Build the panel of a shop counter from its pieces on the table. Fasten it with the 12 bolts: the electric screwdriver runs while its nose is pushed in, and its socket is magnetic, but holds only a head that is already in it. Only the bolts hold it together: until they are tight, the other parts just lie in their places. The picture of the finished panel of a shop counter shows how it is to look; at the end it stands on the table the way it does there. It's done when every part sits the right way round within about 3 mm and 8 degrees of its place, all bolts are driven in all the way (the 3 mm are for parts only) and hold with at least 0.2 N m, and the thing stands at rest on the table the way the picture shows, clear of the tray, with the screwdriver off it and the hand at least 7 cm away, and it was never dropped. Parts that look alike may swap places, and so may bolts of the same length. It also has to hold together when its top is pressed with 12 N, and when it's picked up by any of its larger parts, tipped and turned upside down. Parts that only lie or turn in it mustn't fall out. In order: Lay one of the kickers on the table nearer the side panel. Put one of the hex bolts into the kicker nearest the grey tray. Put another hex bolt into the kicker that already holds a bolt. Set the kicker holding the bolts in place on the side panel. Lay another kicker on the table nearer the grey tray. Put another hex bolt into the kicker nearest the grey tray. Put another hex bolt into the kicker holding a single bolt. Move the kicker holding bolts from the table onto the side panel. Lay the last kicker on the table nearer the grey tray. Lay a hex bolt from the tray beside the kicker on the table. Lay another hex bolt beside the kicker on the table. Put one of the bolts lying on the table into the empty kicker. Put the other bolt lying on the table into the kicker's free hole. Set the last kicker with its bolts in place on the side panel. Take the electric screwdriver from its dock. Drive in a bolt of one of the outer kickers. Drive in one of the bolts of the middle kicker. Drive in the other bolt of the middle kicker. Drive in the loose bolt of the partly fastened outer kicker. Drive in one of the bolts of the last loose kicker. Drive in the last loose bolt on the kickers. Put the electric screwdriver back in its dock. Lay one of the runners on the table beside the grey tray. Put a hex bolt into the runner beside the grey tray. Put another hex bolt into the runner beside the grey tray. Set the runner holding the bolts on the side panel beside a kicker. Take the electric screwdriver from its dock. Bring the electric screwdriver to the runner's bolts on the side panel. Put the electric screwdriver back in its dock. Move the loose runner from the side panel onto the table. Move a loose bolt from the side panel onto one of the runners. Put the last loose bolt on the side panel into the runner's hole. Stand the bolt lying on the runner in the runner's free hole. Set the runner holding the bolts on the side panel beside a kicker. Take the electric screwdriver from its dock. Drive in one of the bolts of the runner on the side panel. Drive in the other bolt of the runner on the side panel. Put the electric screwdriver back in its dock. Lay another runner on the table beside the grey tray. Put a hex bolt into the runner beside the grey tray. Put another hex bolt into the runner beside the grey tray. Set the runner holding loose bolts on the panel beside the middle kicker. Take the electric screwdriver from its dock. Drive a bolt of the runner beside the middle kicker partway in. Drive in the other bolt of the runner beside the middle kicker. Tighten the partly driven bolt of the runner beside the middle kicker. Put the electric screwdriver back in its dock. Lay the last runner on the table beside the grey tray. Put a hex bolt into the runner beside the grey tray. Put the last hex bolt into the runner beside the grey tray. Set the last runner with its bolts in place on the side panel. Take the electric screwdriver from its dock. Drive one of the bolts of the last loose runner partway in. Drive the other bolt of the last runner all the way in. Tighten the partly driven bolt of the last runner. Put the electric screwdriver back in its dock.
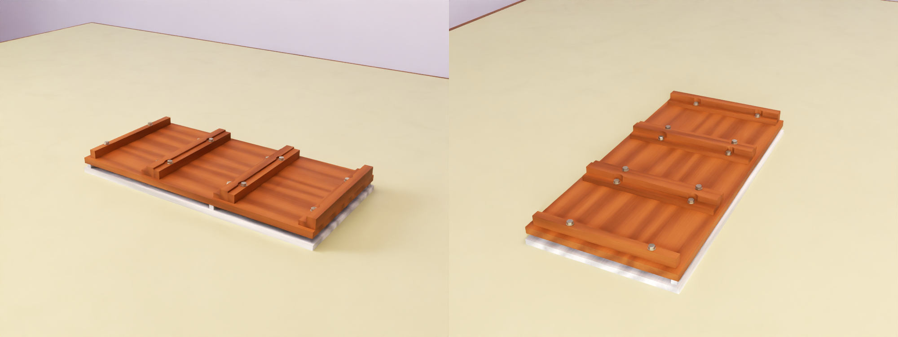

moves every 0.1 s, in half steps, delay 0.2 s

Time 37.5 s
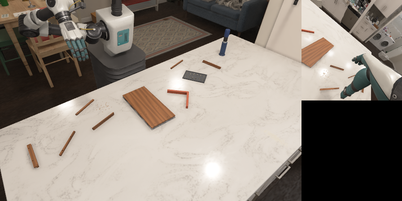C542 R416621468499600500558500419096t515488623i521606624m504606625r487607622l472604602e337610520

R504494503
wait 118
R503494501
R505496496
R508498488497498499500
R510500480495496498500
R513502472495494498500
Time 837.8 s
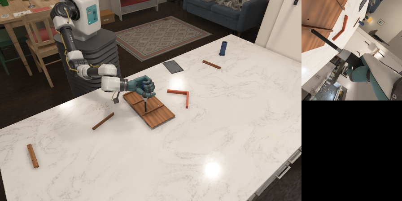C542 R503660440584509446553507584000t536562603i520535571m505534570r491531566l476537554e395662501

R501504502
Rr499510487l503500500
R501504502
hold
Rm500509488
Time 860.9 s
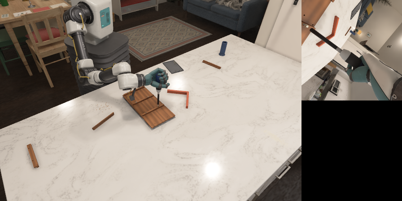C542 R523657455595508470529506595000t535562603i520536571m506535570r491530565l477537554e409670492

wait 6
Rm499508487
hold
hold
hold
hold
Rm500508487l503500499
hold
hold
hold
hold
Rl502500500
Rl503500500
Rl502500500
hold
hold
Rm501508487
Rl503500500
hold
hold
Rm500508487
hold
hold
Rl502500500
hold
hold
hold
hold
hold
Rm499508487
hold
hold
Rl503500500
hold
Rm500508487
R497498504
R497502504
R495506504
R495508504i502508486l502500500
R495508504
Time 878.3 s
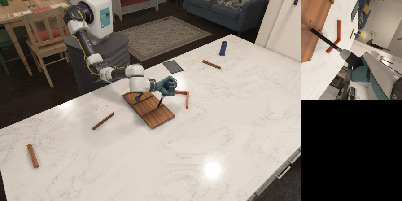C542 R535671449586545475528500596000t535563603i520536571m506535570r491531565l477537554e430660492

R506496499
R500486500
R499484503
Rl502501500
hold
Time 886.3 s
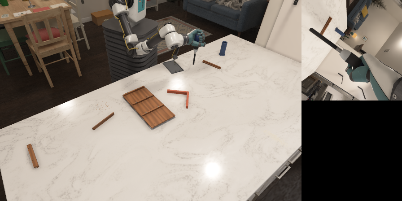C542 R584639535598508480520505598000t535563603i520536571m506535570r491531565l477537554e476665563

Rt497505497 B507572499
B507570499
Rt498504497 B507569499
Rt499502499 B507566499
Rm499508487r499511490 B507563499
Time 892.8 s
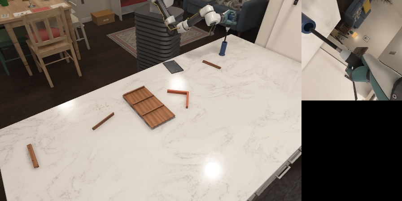C542 R650642611598507480520505598000t536563603i520536571m505535570r491531565l477537554e541667640

R503554505t499503498
R501560506m500508487
R498562505
R498556505t499502499
R500548504
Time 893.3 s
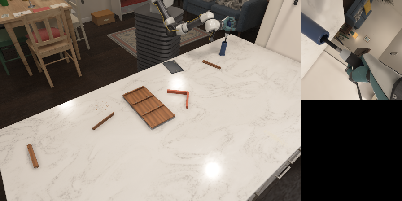C542 R650655611598507480520505598000t536563603i520536571m505535570r491531565l477537554e538670643

R499532503
R498518501l503500500
hold
R499500503
hold
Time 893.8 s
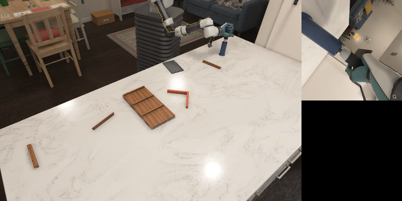C542 R650664611598507480520505598000t536563603i520536571m505535570r491531565l477537554e537672644

Rm500508487l502500500
hold
Ri501508486
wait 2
R499496503t498503498
R499500503
R499502503t498504498
R500506504t498504498
R500506504
R500506504t498505498
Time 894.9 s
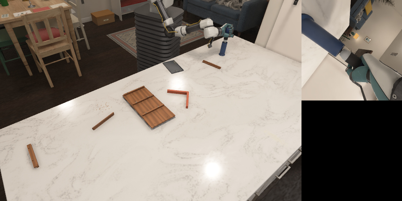C542 R650665611598507480520505598000t535563603i520536571m505535570r491531565l477537554e537672645

R499504503t498504498
R499506503t499502499
R499506503
hold
R501500502t499503498
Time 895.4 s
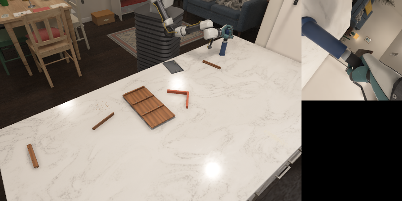C542 R650667611598507480520505598000t535563603i520536571m505535570r491531565l477537554e536672645

Rt499504498
hold
Rt498505497r499511490
Rl503500500
Rt498505497
Rt498505497
hold
R499498503501500497500t499502499i501504495m500503496r499504496l501500500
Rt499499503i500501502m500503498
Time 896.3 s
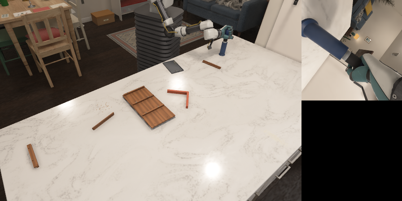C542 R650668611598508480520505598000t535564602i520536571m505535570r491531565l477537554e537672645

R499498503499500498500t499487512i500501524m500501509r500501502l501500501
Rt492461523i502525549m499522540r499510530l502494516
Rt485443519i503556551m499548552r497538552l499510544
Rt483443508i503561529m499566540r495568549l494546551
Rt487463498i499544503r497559525l494568530
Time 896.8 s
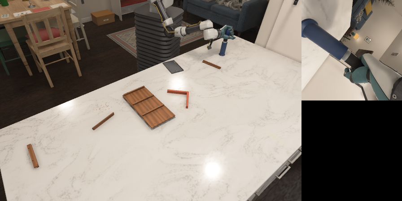C542 R650668611598507480520505598014t529528626i522560622m505553611r490539598l478532575e537672645

R499496503t493480495i499520496m500520501r500534504l495552506
Ri499509497m500510498r501515498l500524495
Rm500506499r501510498l501510495
Rt499498500
hold
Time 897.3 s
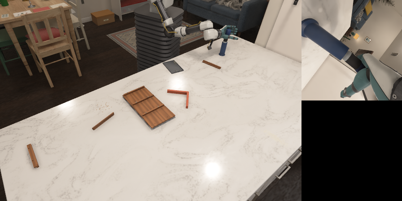C542 R650668611598507480520505598096t515488623i521605624m504606625r488605622l472601604e537672645

Ri500499500
hold
Ri500499501
Ri500499501
R497496504i500500501
R491496504i500501499
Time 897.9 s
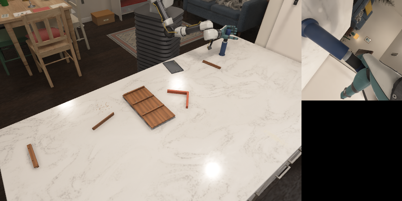C542 R650668611598507480520505598096t515488623i521605625m504606625r488607622l472602604e536672645

R479496507
R461494511
R444492517
R426492521
R418490523
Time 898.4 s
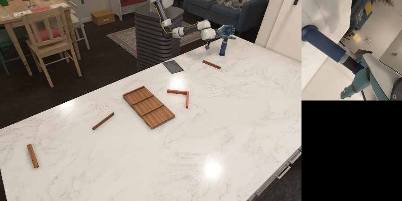C542 R643668613598507480520505598096t515488623i521602626m504606625r488607622l472602603e530676645

R422490523
R437490521
R457494516
R472494511
hold
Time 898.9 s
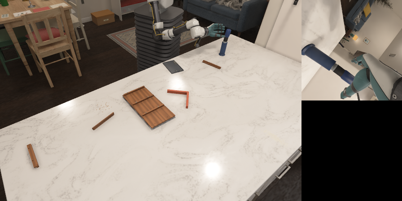C542 R626666617598507480520505598096t515488623i521601626m504606625r488607622l472602603e511680644

R495496503
hold
hold
hold
hold
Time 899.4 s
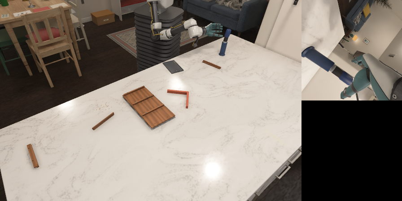C542 R625666618598507480520505598096t515488623i521601626m504606625r488607622l472602603e509680644

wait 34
Ri499504498m500496500
Ri497504498m500476497r500484502l500498501
Ri496504498m500449480r500457492l502472505
Ri495504498m502445457r502438465l506444490
Rm502466457r502454447l507443462
Rm502488474r502479456l503468454
Rl501493471
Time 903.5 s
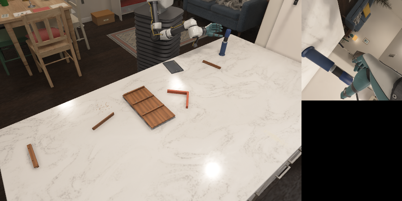C542 R625666618598507480520505598072t515488623i516601625m505548594r488549600l476556603e509680644

Ri500504499m500499495r500500494l500501488
hold
Rr500500498l500501497
Rr500500499l501500498
hold
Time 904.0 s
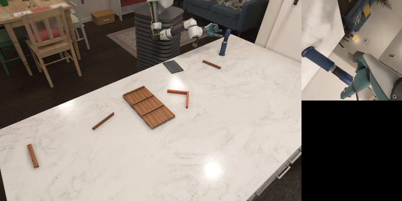C542 R625666618598507480520505598072t515488623i515605624m506543575r490540566l478539561e509680644

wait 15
Rt500511502i500495502
R498498501502500504500t500516501i500489502
R496502495503502507500t500515498i500487501
R489506490509506514500t500510493i500488496
R482510484511508519500t501511487i500490491
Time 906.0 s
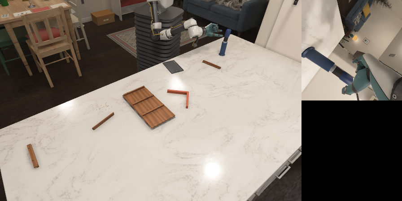C542 R624666617597509480520504598051t515503624i515594626m506543575r490540566l479539560e509680643

R475514481514510526500t501510485i501487483
R475518479516510530500t501512489i501489486
R476520478517512532500t501512494i501490492
R478520477517512532500i501491498
R480520476518512534500t501503499i501495500
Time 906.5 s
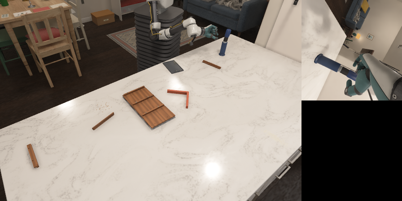C542 R619672611591532475528497596024t516520607i516575608m506543575r490540566l479539560e506679640

R480518476518512534500i501495500
R481520478518512534500t500499500
R481522478517512532500t500502500i500497500
R479524479517512532500t500503500
R478524477516512534500t500501500i500497499m500500499
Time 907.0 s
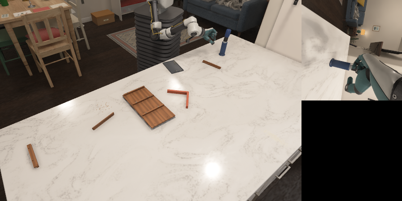C542 R613679605576560473539492592016t517524606i517567608m506543575r490540566l479539560e509676637

R478520477516510534500t500505498i501494497m500500497r500501498l500501498
R479520479517510532500t501508497i502491496m500500497r500500497l501500497
R478522477517512532500t500501501i500502501m500500501r500500501l500500501
R479522474518512534500t500498502r500500502l500500502
R479522474518512534500
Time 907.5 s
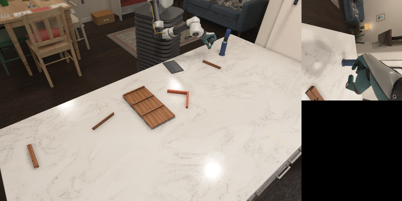C542 R606687598550584478551492586008t518530605i518563606m506543573r490540565l479539559e514673634

R481520474517512532500
R480522476517512532500
R479522474518512534500
R479524474518510534500
R479522474515510533500
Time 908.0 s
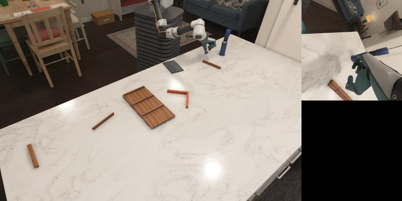C542 R601693592526596487560494580012t517528607i518566608m506543574r490540566l479539560e523668630

R481518478514510529500
R484516481512510525500
R490512487508508518500
R492506493506504513500
R496500497
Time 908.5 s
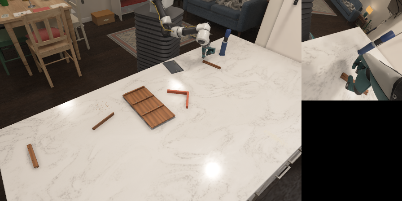C542 R596699587503600498567499574012t517528607i518566608m506543574r490540566l479539560e531661627

hold
R499498503
hold
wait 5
B504498500
B512494500
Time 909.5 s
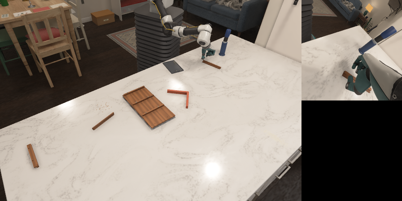C542 R596700586500600499567500574012t517528607i518566608m506543574r490540566l479539560e533660627

B522488499
B531483499
B538480499
B542479499
B543478499
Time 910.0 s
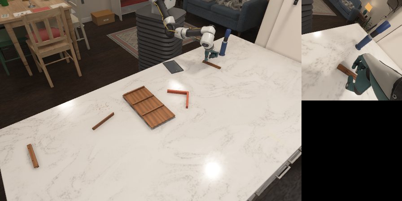C542 R603700571500600499568500574012t517528607i518566608m506543574r490540566l479539560e539660614

B539479499
B535481499
B528485499
B519490499
hold
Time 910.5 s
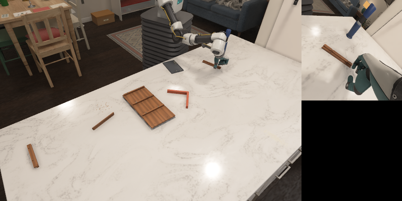C542 R613700553500600499568500573012t517528607i518566608m506543574r490540566l479539560e549660595

hold
hold
hold
hold
hold
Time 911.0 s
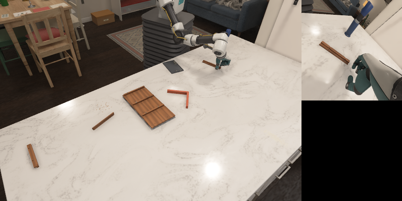C542 R613699553500600499568501573012t517528607i518566608m506543574r490540566l479539560e550660593

hold
hold
hold
hold
hold
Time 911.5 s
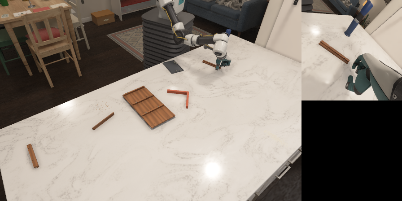C542 R613700552500600499568500573012t517528607i518566608m506543574r490540566l479539560e550660593

hold
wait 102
R500496504t500499500
R497498512
R495500522
R488502541
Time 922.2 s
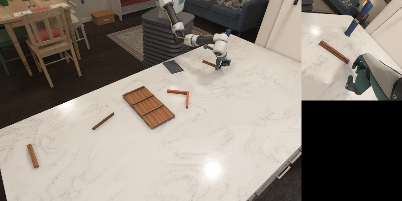C542 R613700553500600499568500573013t517527607i518566608m506543574r490540566l479539560e550661594

R484504560498500501500
R477510579
R476512586499500503500
R478516576
R484518560
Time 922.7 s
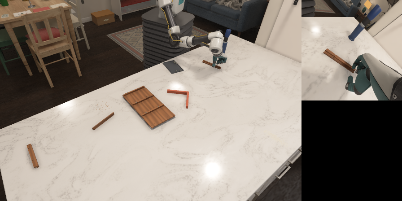C542 R608703570499600498568502573013t517527607i518566608m506543574r490540566l479539560e541672602

R489520538501502502500
R495520522
R499518512500500500500
R501514506
R499508503
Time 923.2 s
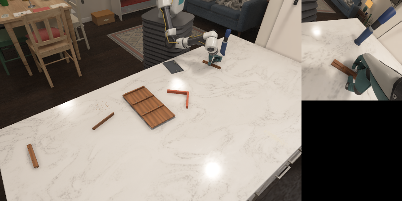C542 R606708576498600498568503573013t517527607i518566608m506543574r490540566l479539560e536677608

R498504501
R498500501
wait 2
Rt500505500i500495500
hold
Ri500495500
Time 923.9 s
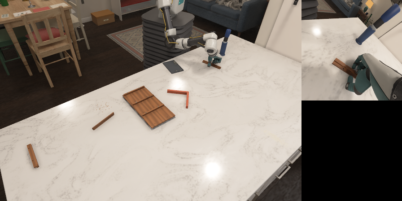C542 R606709576499600498568502573013t517527607i518566608m506543574r490540566l479539560e536678608

Rt500502500i501495500
Rt500502500i501495500
Rt500498499i500499499l500500499
Rt500501498i500497498m500500498r500500498l500500498
Rt501504497i501496497m500500497r500500497l501500497
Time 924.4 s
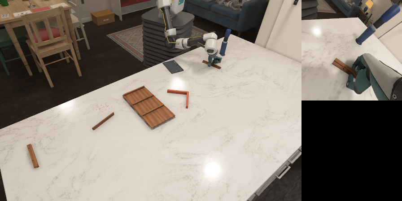C542 R606709576499600498568502573005t517531607i518560609m506543574r490540566l479539560e536678608

Rm500500497r500500497
R499498503t501505498i501494498m500500497r500500497l501501497
Rm500500497r500500497
Rm500500497r500500497l500500498
Rt500504498m500500497r500500497l500500498
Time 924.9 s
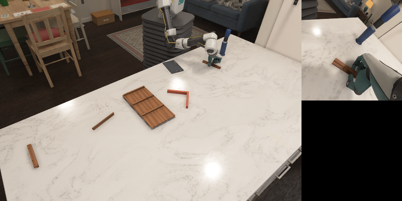C542 R606709576499600498568503573005t518532606i518561608m506543570r490540562l479540556e536678608

Rm500500497l500500498
Rm500500497r500501497l500501498
Ri501493496m500500497l500501498
Rm500501498r500501498l500501498
Rr500501499
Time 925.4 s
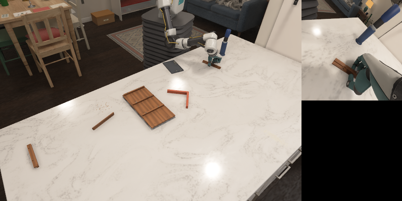C542 R606709576499600498568503573005t518532606i518561609m506543565r490541558l478541553e536678608

Rm500501499r500501499l500501499
Rm500501499r500501499
Rr499501499
R499498503
R499496503
R499490503r500501500
R500480504
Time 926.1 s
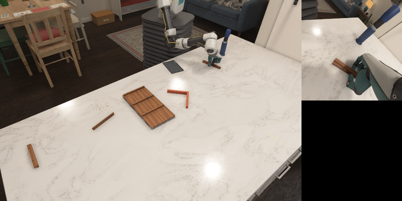C542 R606709576499600498568503573006t517532606i518561608m506545563r490542556l478542551e536678608

R500472504
R502470504
R501472502t500504498
R501478502
R499486503
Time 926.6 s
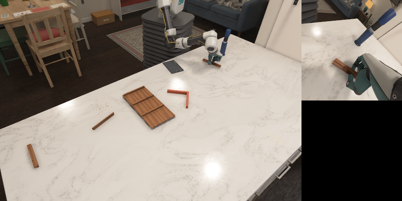C542 R606705577499600498568503573006t518532607i518561608m506545563r490543556l478542551e536677607

R499492503i501494497
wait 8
R499496503
hold
Rt500505497
hold
hold
